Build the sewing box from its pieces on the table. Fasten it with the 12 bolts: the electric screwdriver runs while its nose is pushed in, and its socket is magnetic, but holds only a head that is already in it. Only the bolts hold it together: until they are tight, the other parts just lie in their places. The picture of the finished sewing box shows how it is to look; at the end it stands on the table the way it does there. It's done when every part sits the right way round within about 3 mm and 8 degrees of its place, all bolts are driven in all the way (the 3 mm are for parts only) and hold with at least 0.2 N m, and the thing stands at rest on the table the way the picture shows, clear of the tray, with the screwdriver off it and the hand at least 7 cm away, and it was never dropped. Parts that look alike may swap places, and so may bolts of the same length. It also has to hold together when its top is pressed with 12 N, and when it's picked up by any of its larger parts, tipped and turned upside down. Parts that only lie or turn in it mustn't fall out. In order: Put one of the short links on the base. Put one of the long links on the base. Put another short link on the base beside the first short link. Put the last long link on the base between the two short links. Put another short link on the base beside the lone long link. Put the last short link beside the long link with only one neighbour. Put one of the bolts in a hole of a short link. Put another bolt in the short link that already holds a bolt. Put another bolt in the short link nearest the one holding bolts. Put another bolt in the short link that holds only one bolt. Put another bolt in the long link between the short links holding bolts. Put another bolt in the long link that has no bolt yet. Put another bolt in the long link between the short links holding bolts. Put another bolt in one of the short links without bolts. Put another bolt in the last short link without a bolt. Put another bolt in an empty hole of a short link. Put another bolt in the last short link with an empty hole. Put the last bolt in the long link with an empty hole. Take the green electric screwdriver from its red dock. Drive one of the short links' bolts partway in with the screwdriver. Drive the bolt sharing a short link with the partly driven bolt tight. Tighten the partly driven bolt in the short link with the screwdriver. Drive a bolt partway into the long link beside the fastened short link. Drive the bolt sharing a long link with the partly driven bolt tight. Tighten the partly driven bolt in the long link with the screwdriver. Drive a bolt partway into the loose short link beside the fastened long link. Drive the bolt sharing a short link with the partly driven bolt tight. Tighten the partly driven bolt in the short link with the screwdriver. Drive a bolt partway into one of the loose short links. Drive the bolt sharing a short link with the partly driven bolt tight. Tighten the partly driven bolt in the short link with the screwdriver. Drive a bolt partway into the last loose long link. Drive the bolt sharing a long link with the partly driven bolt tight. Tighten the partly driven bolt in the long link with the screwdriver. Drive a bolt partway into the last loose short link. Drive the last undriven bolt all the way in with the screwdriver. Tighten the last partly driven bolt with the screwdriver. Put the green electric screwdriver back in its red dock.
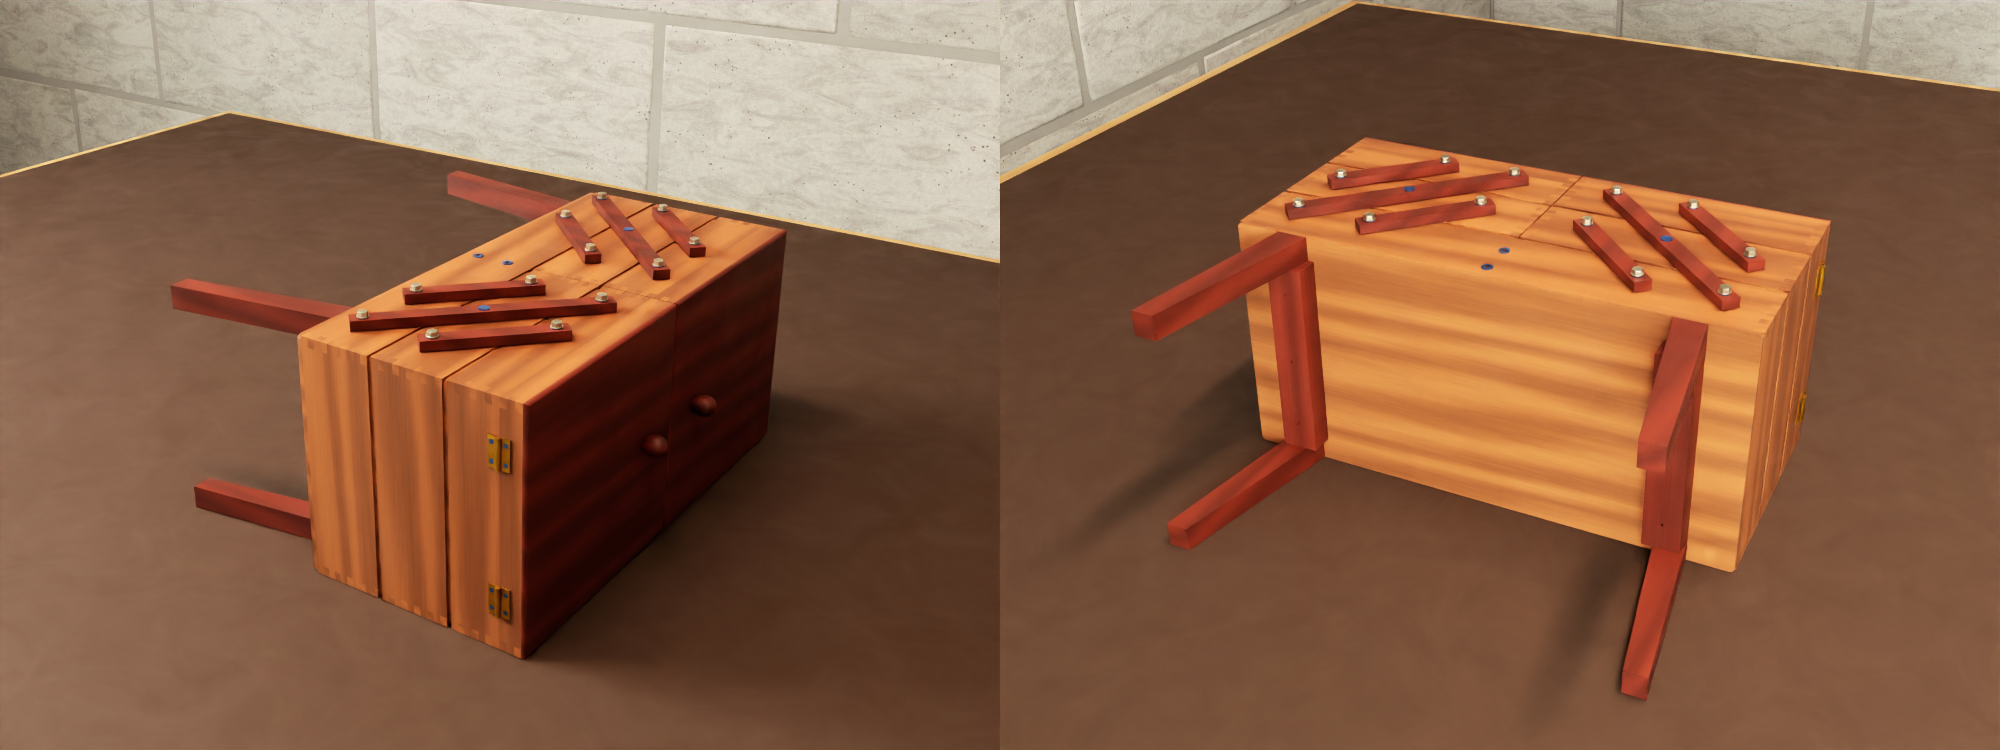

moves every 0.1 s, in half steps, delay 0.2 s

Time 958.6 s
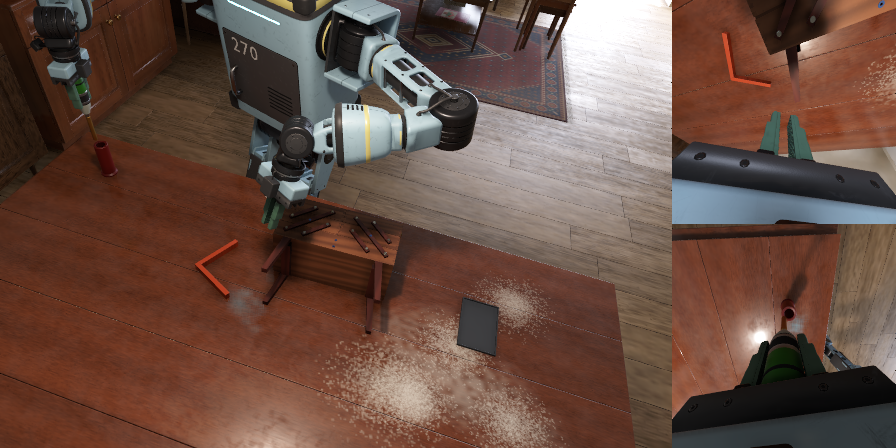C546 R348690529501600501511499599037e343638606 L482693432475594476568499427012e572630453

hold
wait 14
R502500501
R501506504
R501518509
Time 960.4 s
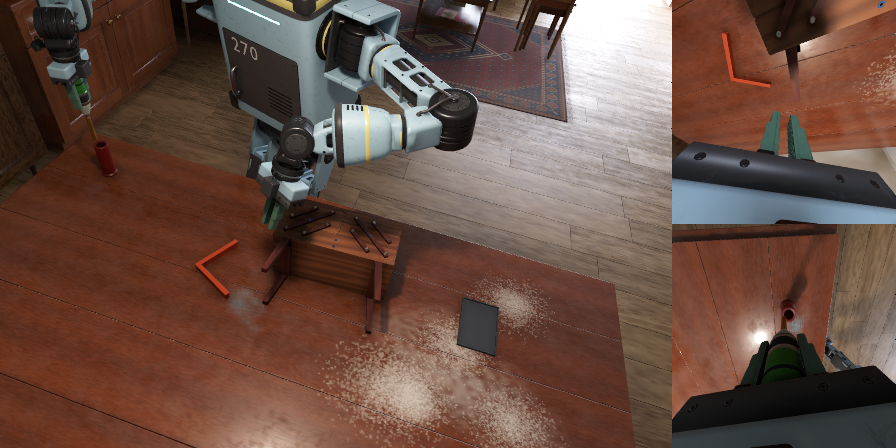C546 R348691529501600501512499599037e344638606 L482694432475594476568499427012e572630453

R503532511
R503546511
R503556509
R502564507
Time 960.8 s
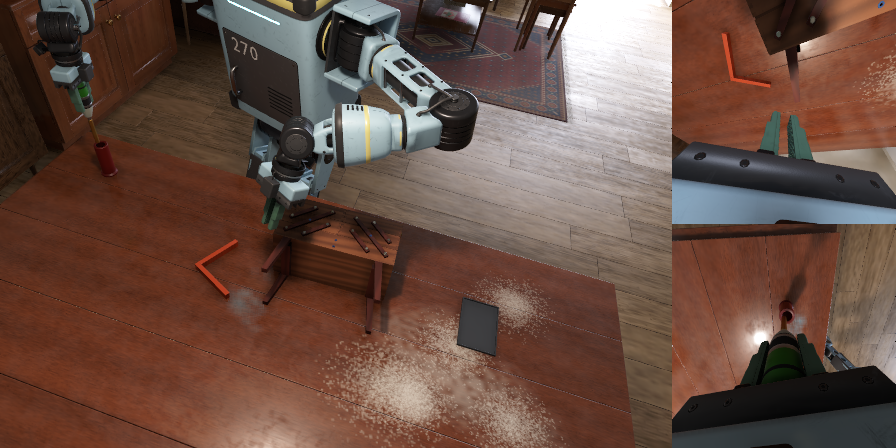C546 R348695531500600501512499599037e344639608 L482694432475594476568499427012e572630453

R501568503
R503564499
R503554499
R500540500
